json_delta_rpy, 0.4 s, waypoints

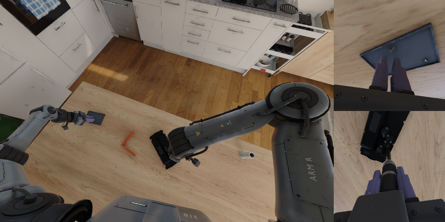R 247 -38 215, -1 -1 -100, 97 -25 -1, 30. L 372 629 41, 25 -23 -94, 68 74 0, 12. Base. Head 10 68. Camera 216 10 860, 37 7 -93, 18 -98 0

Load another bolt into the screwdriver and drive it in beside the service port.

{"right": {"position": {"x": 0.6, "y": 0.0, "z": 0.7}, "grip": 0.01}, "left": {"position": {"x": 0.5, "y": 1.4, "z": -20.1}, "rotation": {"roll": 0.1, "pitch": 0.0, "yaw": -0.6}}, "base": {"forward": 0.1, "left": -0.1, "turn_left": 0.0}, "head": {"pan": 0.2, "tilt": 0.0}}
